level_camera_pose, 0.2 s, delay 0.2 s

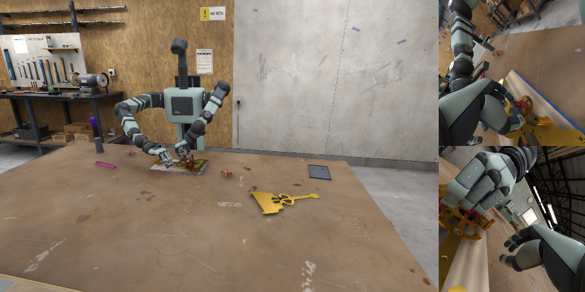R -250 483 1060, 46 83 -32, 65 -56 -51, 14, tips 13 26 104, 20 53 105, 5 53 105, -9 34 55. L -197 486 1165, 0 100 0, 96 0 -28, 8, tips 15 -25 91, 15 -54 91, 5 -37 62, -9 -34 56. Base. Camera 526, 0 34 94, 100 0 0
R437621515546583468565444449014t500500500i500500500m500500500r500500500 L451622541500600500596500472008t500500500i500500500m500500500r500500500 B500500500

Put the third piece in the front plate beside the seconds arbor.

L451622543500600500596500472008
